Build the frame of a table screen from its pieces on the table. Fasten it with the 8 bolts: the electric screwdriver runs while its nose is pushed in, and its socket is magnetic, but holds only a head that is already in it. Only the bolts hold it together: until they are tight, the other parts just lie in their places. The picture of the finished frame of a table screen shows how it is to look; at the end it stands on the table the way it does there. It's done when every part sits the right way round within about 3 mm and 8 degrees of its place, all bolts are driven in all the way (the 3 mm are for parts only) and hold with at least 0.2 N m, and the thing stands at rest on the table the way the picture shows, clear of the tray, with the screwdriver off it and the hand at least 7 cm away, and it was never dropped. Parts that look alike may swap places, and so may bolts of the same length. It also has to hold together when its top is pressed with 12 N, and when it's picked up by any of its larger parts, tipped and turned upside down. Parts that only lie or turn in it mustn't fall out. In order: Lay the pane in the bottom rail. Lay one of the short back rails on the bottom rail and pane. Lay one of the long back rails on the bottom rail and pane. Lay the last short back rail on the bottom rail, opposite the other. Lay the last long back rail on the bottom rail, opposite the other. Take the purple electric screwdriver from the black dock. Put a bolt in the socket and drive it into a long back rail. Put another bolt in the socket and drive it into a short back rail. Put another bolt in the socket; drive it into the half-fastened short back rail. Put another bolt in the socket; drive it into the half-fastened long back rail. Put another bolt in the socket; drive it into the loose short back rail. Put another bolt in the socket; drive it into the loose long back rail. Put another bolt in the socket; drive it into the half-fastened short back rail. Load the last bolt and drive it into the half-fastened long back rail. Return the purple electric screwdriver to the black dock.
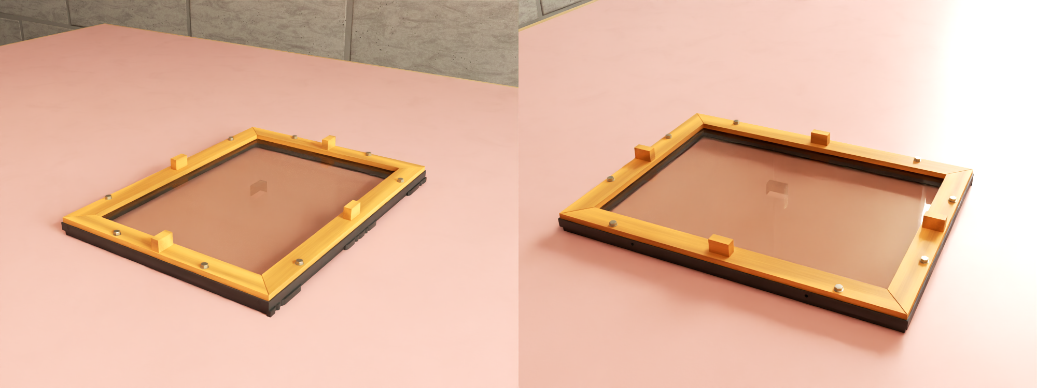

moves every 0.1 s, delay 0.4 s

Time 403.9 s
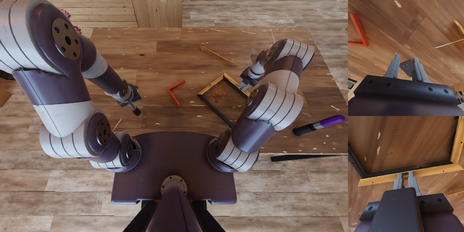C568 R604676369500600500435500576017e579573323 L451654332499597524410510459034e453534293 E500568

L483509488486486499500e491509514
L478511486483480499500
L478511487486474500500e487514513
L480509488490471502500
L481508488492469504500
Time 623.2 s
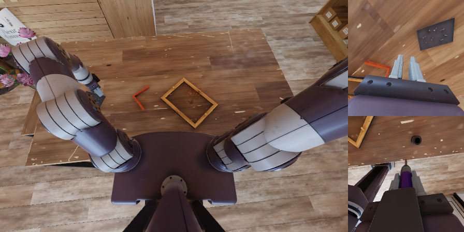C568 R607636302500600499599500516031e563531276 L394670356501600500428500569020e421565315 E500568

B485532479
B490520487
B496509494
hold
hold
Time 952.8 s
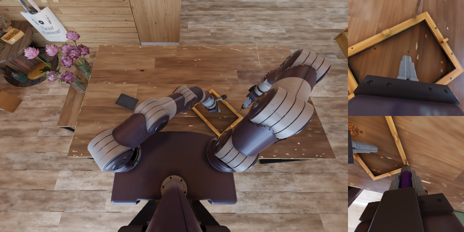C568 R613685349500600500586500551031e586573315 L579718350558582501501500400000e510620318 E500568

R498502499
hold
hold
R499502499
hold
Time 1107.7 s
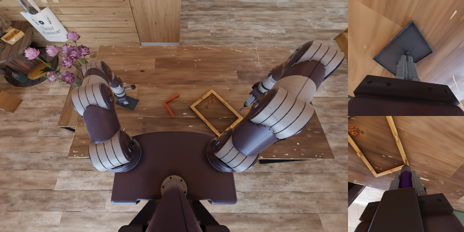C568 R614678348499600500586500551031e587566314 L414723368495600498529500404005e428605336 E500568

hold
L500500500
L500500500500500500495
hold
hold
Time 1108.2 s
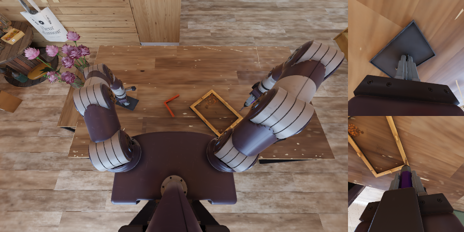C568 R614678348499600500586500551031e587566314 L414727368496600499530500405005e428608336 E500568

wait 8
R498498498500501500500 L500498499
R495498498500501501500 L500495499
R490497497500502502500 L501491498
R483496496499504504500 L503486497500501499500
R477495495498505506500 L510481495500501497500
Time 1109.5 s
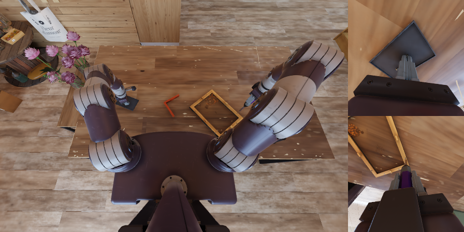C568 R614678349499600500586500551031e587566314 L414727368496600499530500405001e428609336 E500568

R472495494498506507500 L521479492500502495500
R469494493498507508500 L531480489501502493500
R467494492498507508500 L541482487501503491500
R467494492498507508500 L547484485501504489500
R467494493498507509500 L549485484501504488500
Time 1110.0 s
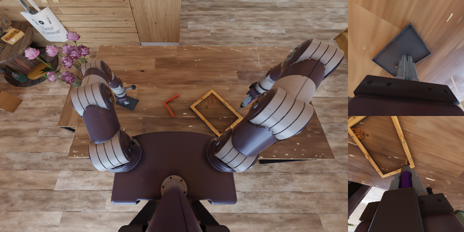C568 R607677347494600499589506546031e585565313 L416721367497600499529500404001e429602335 E500568

R468494493498507509500 L549487483501504488500
R467494493498507508500 L549489482501504488500
R467494493498507508500 L550490482502504487500
R468494493498507508500 L550492483502504487500
R468494493498507509500 L551494483502504488500
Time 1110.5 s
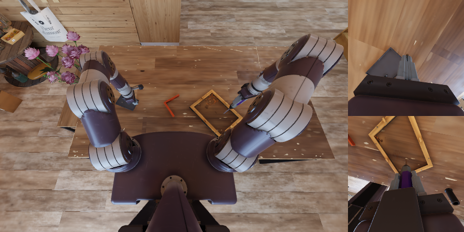C568 R590675344480598497592520533031e580561313 L437712361512599501523499403001e437590333 E500568

R468493493498507509500 L552496483501504488500
R469493494498507509500 L552498483501504487500
R468493494498507508500 L552499483502504487500
R468493495498507508500 L552500484502504487500
R467493494498507509500 L552500483502504488500
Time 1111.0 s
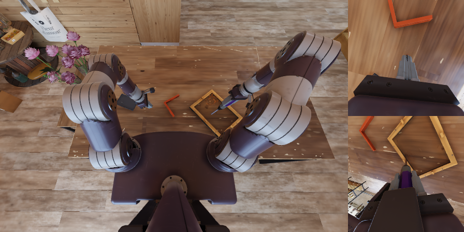C568 R574673341465594497592534520031e576559312 L464707352532595503516498401001e448587327 E500568

R470494494498506508500 L552502483502503488500
R474495494498505507500 L551504482502503487500
R479495495499505506500 L547505482502504488500
R485496496499503504500 L541505484502503489500
R491498497499502503500 L533504487502502491500
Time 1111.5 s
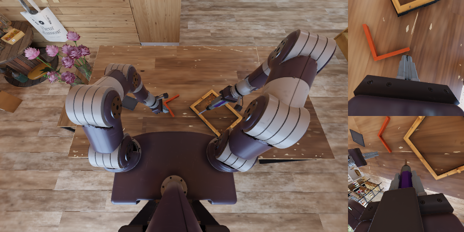C568 R557670339452588499587548507031e571558311 L492708344551586502508497400001e460592321 E500568

L522503492501502494500
R499498499 L512501496
L505500497500500498500
hold
L499499499
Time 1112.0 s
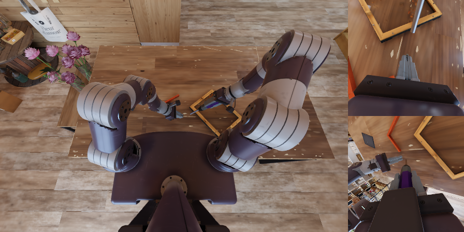C568 R547669337445583501583555499031e568557311 L515710336566575501502500400001e470601316 E500568

hold
hold
hold
hold
hold
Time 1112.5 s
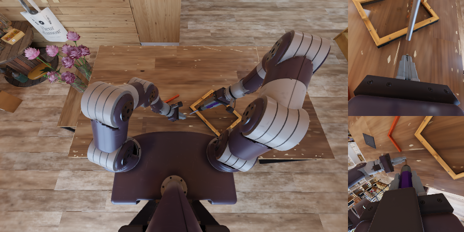C568 R547669337444583501583556499031e568558311 L519711335568573501502500400001e472603315 E500568

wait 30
R499499499
R497501498
R495504497
R493507496
R492509496
R492508495
R493507496
R495505497
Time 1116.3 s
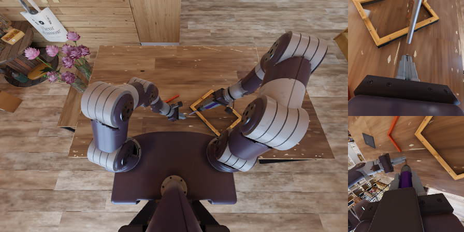C568 R546671336444583501583556499031e568558312 L519711335568573501502500400001e472603315 E500568

R496503499 L499498499
R497502499
R497502499 L499499499
R498501499
R498500499
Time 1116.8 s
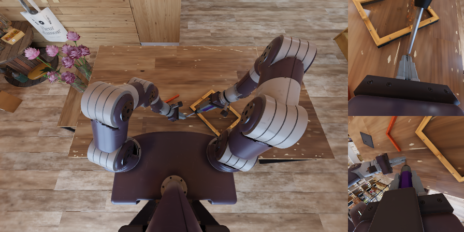C568 R543676335444583501583556499031e567562313 L519711335568573501502500400001e472603315 E500568

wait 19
R498499499
R497498499
hold
R498498499
hold
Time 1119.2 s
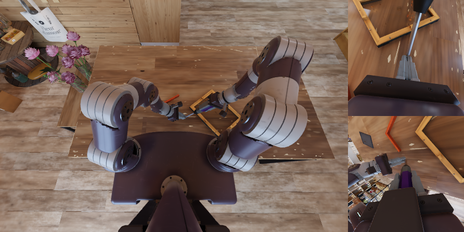C568 R542677335444583501583556499031e567563314 L518711335568573501502500400001e472602315 E500568

hold
hold
hold
hold
hold
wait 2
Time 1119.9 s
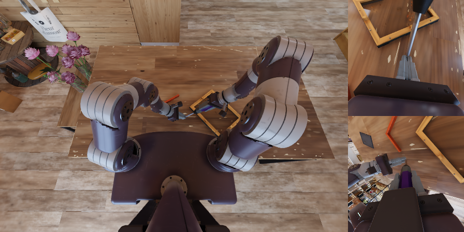C568 R541677335445583501583555499031e566563314 L518711335568573501502500400001e472602315 E500568

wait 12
R499499499502497501500
R499499499506491501500
R499499499509486500500
R498499498511484500500
R498500498511484500500
R499499499511483501500
R499499499511483501500
R499499499511484500500
